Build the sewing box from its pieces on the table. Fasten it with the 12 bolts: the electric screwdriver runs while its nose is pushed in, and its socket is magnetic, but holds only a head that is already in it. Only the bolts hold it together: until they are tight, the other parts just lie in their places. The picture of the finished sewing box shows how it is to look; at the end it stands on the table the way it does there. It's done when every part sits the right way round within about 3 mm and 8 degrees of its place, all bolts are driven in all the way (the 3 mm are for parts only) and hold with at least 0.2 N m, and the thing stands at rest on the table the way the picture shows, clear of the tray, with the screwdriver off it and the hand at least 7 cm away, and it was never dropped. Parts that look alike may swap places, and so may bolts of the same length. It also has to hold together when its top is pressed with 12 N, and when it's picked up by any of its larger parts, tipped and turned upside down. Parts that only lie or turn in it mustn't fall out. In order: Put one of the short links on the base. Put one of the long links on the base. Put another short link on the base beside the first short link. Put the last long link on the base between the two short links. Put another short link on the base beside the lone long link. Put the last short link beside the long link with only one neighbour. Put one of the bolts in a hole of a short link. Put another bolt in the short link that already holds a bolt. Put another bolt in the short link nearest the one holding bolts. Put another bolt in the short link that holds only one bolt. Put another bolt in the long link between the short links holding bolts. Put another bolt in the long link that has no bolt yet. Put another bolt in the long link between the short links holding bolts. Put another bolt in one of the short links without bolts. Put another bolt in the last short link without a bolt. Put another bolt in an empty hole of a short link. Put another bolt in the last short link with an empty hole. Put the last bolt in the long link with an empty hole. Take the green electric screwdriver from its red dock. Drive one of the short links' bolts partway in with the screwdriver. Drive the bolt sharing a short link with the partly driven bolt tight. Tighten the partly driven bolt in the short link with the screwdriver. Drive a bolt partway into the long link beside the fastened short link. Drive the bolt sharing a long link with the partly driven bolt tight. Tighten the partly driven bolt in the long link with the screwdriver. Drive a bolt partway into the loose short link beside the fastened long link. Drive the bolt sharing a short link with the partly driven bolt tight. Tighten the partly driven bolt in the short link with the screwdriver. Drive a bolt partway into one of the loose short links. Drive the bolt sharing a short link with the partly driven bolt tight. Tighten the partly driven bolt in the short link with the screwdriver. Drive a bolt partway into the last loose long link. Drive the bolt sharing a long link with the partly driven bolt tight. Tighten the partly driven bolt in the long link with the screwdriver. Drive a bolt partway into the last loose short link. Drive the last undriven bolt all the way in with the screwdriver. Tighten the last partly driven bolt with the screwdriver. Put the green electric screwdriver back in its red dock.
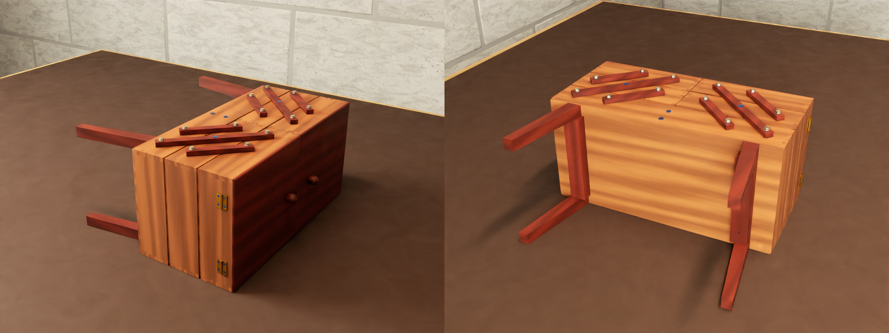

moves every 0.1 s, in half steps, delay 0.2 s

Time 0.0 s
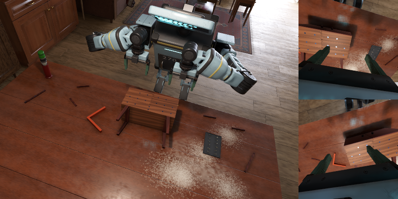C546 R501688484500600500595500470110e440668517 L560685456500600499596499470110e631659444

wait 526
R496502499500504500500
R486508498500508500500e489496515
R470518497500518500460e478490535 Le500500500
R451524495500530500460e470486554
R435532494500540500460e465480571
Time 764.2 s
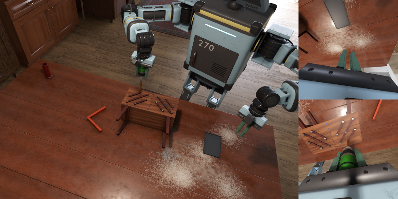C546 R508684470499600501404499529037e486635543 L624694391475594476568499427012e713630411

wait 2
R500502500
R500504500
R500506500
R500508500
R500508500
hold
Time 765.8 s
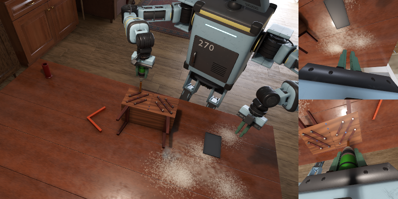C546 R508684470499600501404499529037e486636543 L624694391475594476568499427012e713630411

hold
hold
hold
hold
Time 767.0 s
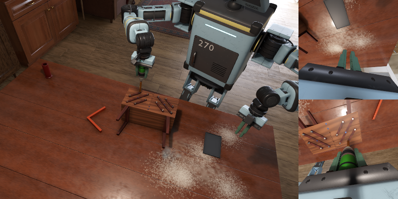C546 R508684470500600501404499529037e486635543 L624694391475594476568499427012e713630411

hold
hold
hold
hold
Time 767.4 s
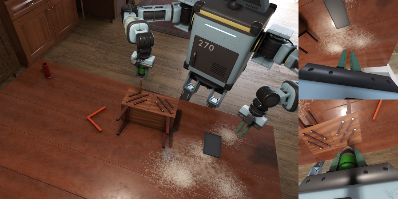C546 R508684470500600501404500529037e486635543 L624693391475594476568499427012e713630411

R500498500
R500492500
R498484499
R498480499
R495484496
R478486489
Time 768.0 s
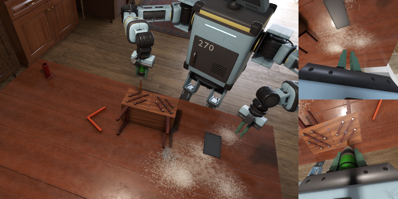C546 R508683470500600501404500529037e486635543 L624694390475594476568499427012e713630411

R461488483
R448494479
R446498479
R459500483
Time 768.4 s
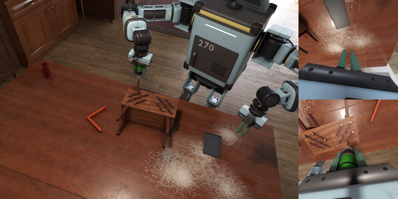C546 R503680468500600501404500529037e486634542 L624694390475594476568499427012e713630411

R478500491
hold
R500498500
hold
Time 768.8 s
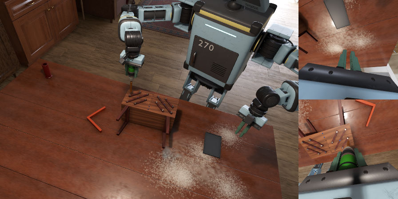C546 R495680465500600501404500529037e487634540 L624694390475594476568499427012e713630411

hold
hold
R500498500
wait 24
R499502496
R498508487
R497512484
R499508489
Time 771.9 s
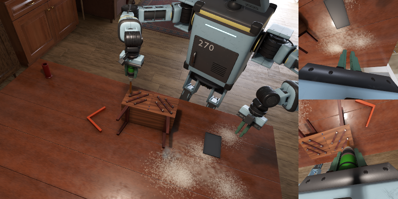C546 R494681464500600501404500529037e487634540 L624694391475594476568499427012e713630411

R499502496
R500500500
R500502500
R502502501
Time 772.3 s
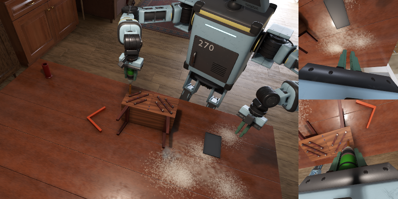C546 R494682462500600501404500529037e487635538 L624694390475594476568499427012e713630411

hold
R500500500
hold
R500502500
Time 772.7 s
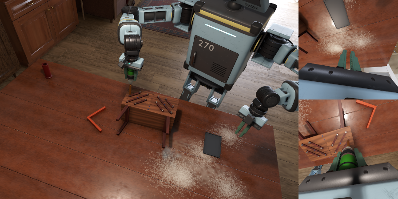C546 R494683462500600501404500529037e487635538 L624694390475594476568499427012e713630411

R502502501502486501500
R501502498504456499500
R501502496504434499500
R501502496505428497500
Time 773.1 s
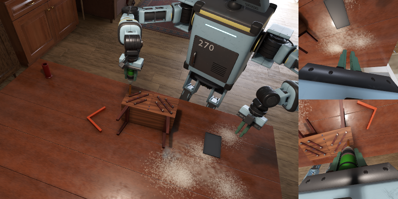C546 R494683462499600501402499521037e487635538 L624694391475594476568499427012e713630411

R499502497505456497500
R498502499504520499500e502494492
R500502500503574503500
R500500500503598505500
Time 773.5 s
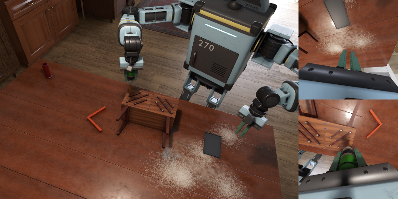C546 R494683461500600504401500484037e488635535 L624694390475594476568499427012e713630411

R499502502501604504500
R499502502501608503500
R500502500501588503500
R502502501499546502500
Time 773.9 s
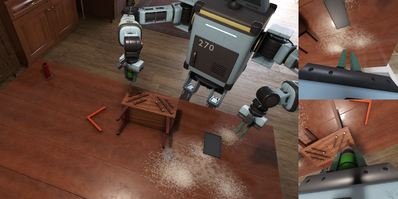C546 R494683461499600504415497553037e488634535 L624694391475594476568499427012e713630411

hold
R500498500500502500500
hold
hold
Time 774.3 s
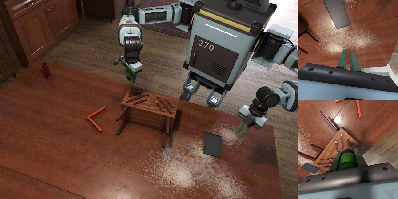C546 R494684461499600504435496576037e488635535 L624694391475594476568499427012e713630411

hold
hold
hold
hold
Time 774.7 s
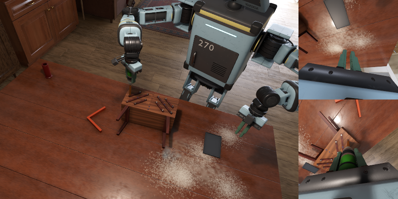C546 R494684461500600505435496576037e488635535 L624694391475594476568499427012e713630411

R500498500500498500500
R501498503498490499500
R501498504496482499500
R500498506494478498500
R500498506494478498500
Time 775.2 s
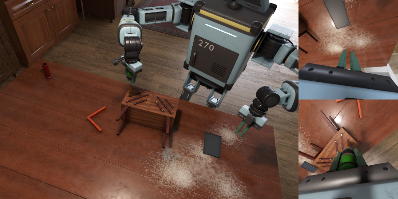C546 R494684461500600504432497573037e488635535 L624694390475594476568499427012e713630411

R501498503498478499500
R501498498500478500500
R503498499500478500500
R504498501500480500500
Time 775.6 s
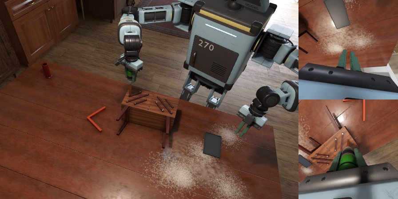C546 R494684462500600501420499560037e487635538 L624694391475594476568499427012e713630411

R501498503500480500500
R499498504501478498500
R497500501499478497500
R498500499500478500500
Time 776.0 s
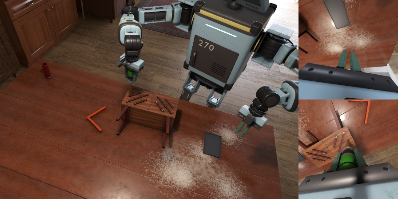C546 R494684462499600501412499547037e487635538 L624694391475594476568499427012e713630411

R501500498502480501500
R503500499500482500500
R502500501500488500500e499492502
R499500502
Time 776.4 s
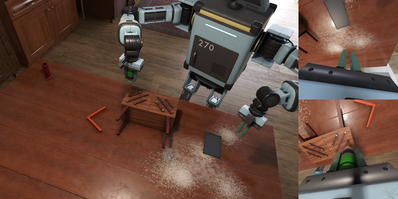C546 R494684462500600501405499532037e487635538 L624694391475594476568499427012e713630411

hold
hold
hold
hold
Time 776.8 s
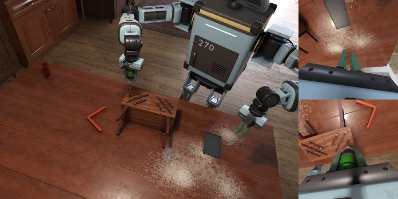C546 R494684462500600501404499529037e487634538 L624694391475594476568499427012e713630411

hold
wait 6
R502502501
R502504501
R502506501
